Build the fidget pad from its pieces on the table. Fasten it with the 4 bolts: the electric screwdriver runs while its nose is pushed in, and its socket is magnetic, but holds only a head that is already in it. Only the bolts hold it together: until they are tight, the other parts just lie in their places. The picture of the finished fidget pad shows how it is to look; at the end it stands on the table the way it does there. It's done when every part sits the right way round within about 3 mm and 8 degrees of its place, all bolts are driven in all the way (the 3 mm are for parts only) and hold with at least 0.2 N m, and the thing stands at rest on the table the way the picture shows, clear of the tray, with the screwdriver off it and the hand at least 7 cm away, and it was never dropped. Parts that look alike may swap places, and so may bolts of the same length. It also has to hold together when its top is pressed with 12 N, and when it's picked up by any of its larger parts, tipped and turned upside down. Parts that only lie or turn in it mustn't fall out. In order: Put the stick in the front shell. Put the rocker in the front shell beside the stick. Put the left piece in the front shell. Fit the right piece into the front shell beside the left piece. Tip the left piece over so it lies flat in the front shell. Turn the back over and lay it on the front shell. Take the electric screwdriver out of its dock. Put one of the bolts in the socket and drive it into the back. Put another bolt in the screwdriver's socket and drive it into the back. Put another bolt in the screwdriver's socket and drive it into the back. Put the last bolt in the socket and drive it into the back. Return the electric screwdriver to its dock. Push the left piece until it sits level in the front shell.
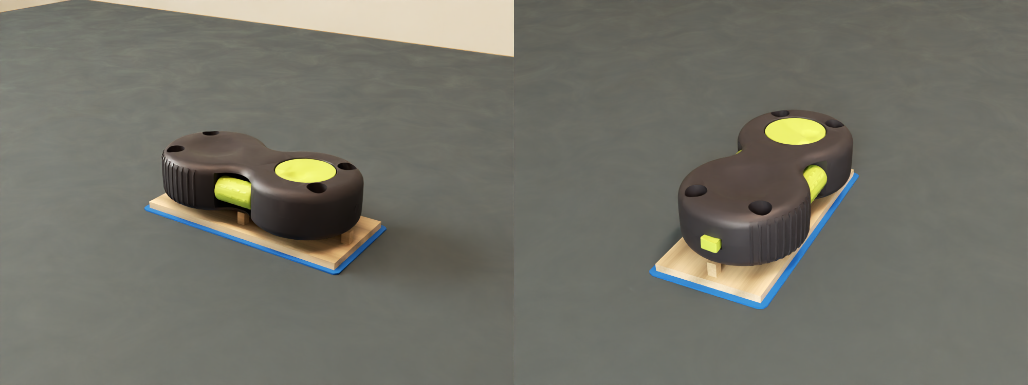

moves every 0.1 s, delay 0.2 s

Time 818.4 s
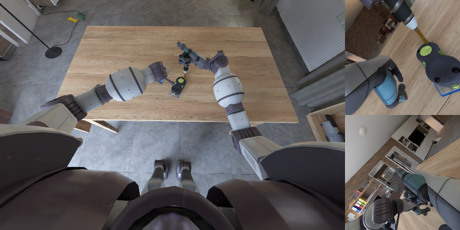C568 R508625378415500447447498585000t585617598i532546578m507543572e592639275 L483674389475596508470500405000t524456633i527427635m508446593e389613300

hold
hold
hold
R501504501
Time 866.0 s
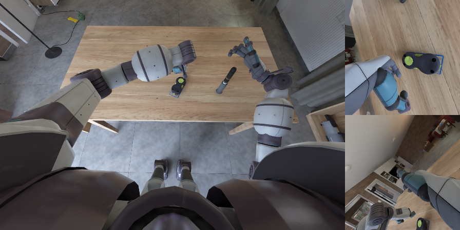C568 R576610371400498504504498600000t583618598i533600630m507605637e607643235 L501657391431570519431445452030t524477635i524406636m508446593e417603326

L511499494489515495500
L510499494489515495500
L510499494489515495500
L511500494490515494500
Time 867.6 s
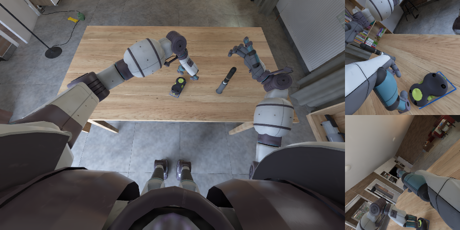C568 R576610371400498504504498600000t583618598i533600630m507605637e607643235 L527657384496595531411483542030t524477635i524406636m508446593e414606322

L514502506504510485500
L513502508506508485500
L513502509508506484500e499514488
L512502511509505483500
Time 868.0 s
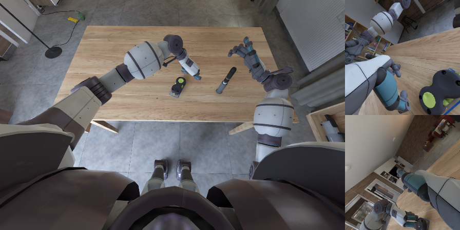C568 R576610371400498504504498600000t583618598i533600630m507605637e607643235 L534657386521592532417499556030t524477635i524406636m508446593e415610319

L511502512509505483500
L511501512509505483500
L511501512510504483500
L511503512510504483500
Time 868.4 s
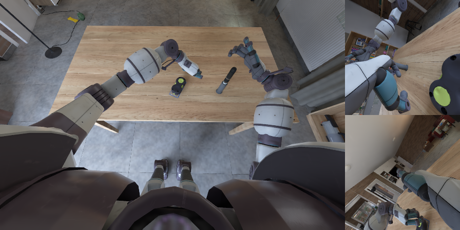C568 R576610371400498504504498600000t583618598i533600630m507605637e607643235 L540657390544581539424510564030t524477635i524406636m508446593e416616314

L510504511509504484500
L510507509507503487500
L507511506506502490500
L505515503504501494500
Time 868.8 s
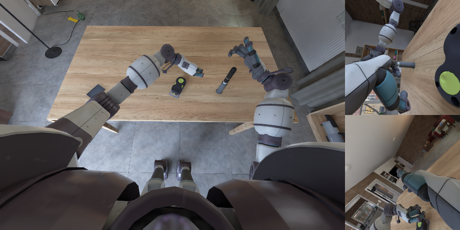C568 R576610371400498504504498600000t583618598i533600630m507605637e607643235 L545657396564563545432519570030t524477635i524406636m508446593e422623308

L502518502502501497500
L502518501
L501517501
L501513500e502500500
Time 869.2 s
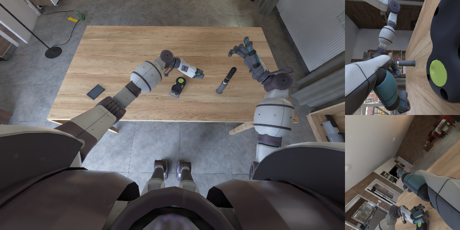C568 R576610371400498504504498600000t583618598i533600630m507605637e607643235 L548663398571553546436522573030t524477635i524406636m508446593e429628305

L500508500
L500504500
hold
hold
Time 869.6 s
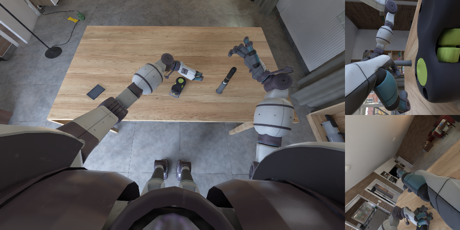C568 R576610371400498504504498600000t583618598i533600630m507605637e607643235 L548668398571553547436521573030t524477635i524406636m508446593e429628305

hold
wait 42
L500498500
L500495501
L499488501
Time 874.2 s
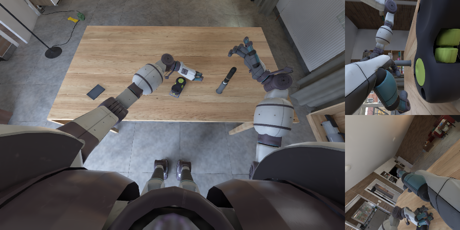C568 R576610371400498504504498600000t583618598i533600630m507605637e607643235 L548668398571553547435521573030t524477635i524406636m508446593e430628305

L499481500
L498477500500501501500t498503506i499497506
L496477499501502502500t497504507i499498506
L491480497501506503500t498503504i499498504
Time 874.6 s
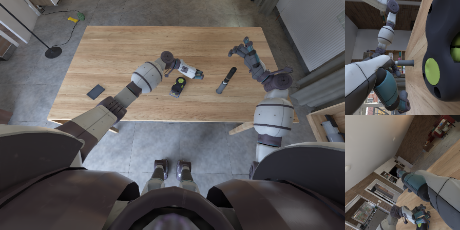C568 R576610371400498504504498600000t583618598i533600630m507605637e607643235 L548662398571553547435521573030t524477635i524406637m508446593e428627306

L485487493501510504500t499504506i499497506
L478493492501513506500t498502503i499497504
L473500490501515507500t499504507i499495508
L472503489501517508500t501501502i500499502e488481515
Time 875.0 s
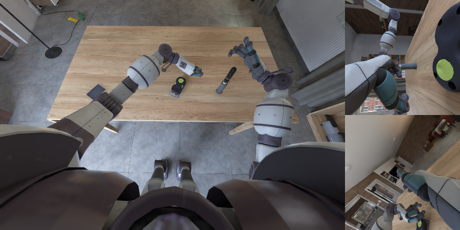C568 R576610371400498504504498600000t583618598i533600630m507605637e607643235 L543655396572556541442517580038t521482644i522401645m508446593e424623309

L473503488502517509500t502503506i500497506
L473502487502517509500t500504505i500495505
L474503486501518509500t501508505i500491504
L473503487501518509500t500510502i500491501
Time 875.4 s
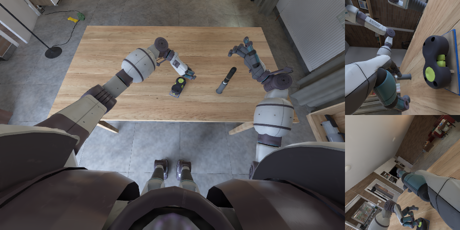C568 R576610371400498504504498600000t583618598i533600630m507605637e607643235 L532656391573563527459508591044t522486650i522397652m508446593e418617314

L473502488501518509500t501512501i500490500
L472503489501517509500t503513500i500489500
L472504490502517509500t500512500i500490500e495483513
L472504490502517509500t499511499i500490499
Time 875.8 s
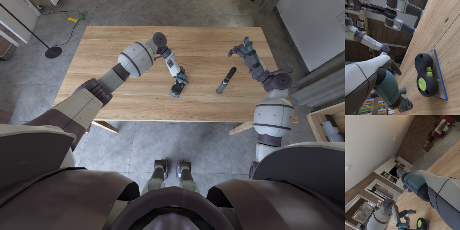C568 R576610371400498504504498600000t583618598i533600630m507605637e607643235 L521657384569571511482503598063t522498653i522384655m508446593e415611318

L472505490501517510500t498509498i500493498
L473505489501517510500
L474505487502518509500
L474504486502518509500t500501500
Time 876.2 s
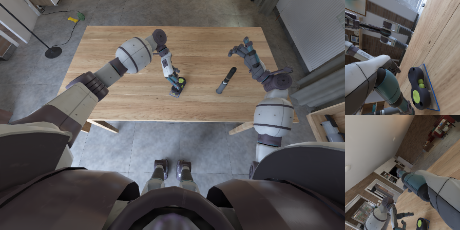C568 R576610371400498504504498600000t583618598i533600630m507605637e607643235 L509659379561579498505499600081t522512652i522374654m508446593e413605322

L475504486501517509500e493480511
L476502488501516509500e491472515
L478501490501515508500e490471515
L481502491501512507500e493479510
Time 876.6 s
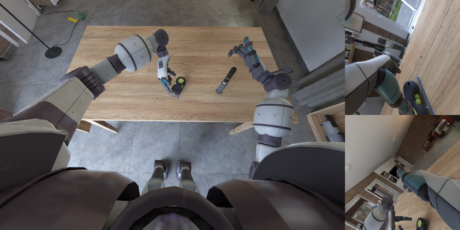C568 R576610371400498504504498600000t583618598i533600630m507605637e607643235 L499661373550586487528498596083t521514652i522375654m508446593e410600325

L487502494500508505500
L493500498500505502500
L497501499500502501500
hold
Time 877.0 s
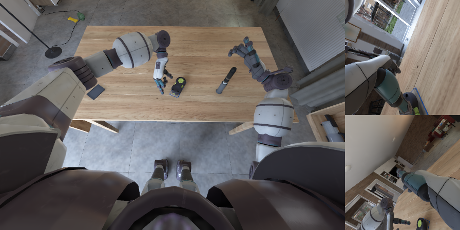C568 R576610371400498504504498600000t583618598i533600630m507605637e607643235 L492662370540590482542500591083t522514652i522375654m508446593e407591329

hold
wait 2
Li501495498m500500501
Li504495499m500498516
Li508495499m499480543
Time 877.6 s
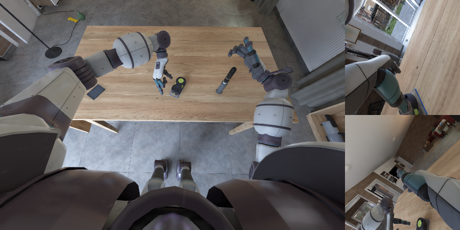C568 R576610371400498504504498600000t583618598i533600630m507605637e607643235 L491662370540590481543500590083t522514652i522375654m508446593e407591329

Li508495499m500443556
Li508497500m501430542
Lm502446516
hold
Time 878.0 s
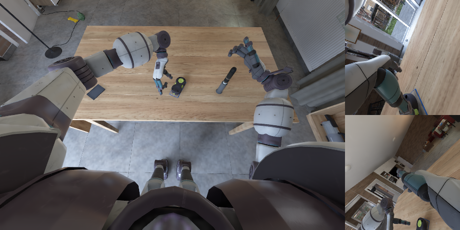C568 R576610371400498504504498600000t583618598i533600630m507605637e607643235 L491662370540590481543500590094t522514652i529373654m507425638e407591329

Lm501491499
hold
Lm500498500
L501502500
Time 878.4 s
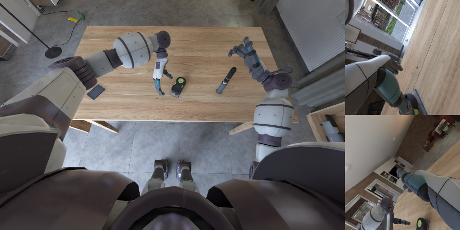C568 R576610371400498504504498600000t583618598i533600630m507605637e607643235 L491662370540590481543500590119t521514652i534370653m509371654e407591329

L502504500
L503508499
L503511499
L503514498
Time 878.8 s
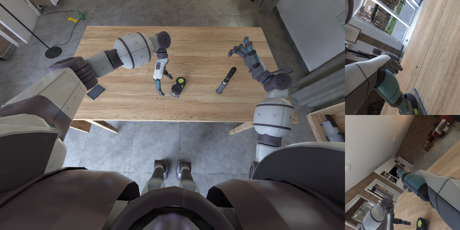C568 R576610371400498504504498600000t583618598i533600630m507605637e607643235 L492663370540590481543500590119t521514652i534370653m509370654e407591329

L503515498
L503515498
L502514499
L501511499
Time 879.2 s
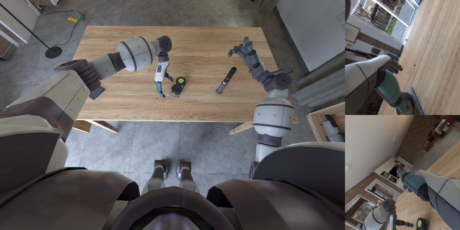C568 R576610371400498504504498600000t583618598i533600630m507605637e607643235 L493669369540590481543500590119t521514652i534370653m509370654e409594329

L502508498
hold
hold
L500500500
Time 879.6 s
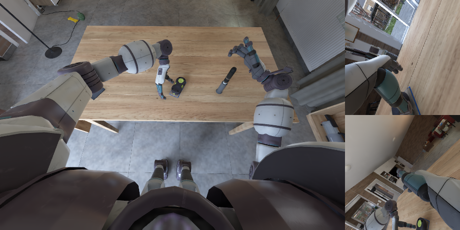C568 R576610371400498504504498600000t583618598i533600630m507605637e607643235 L494673369540590481543500590119t521514652i534370653m509370654e411596328

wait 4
L501501500
L501503500
L502504500
L503503499
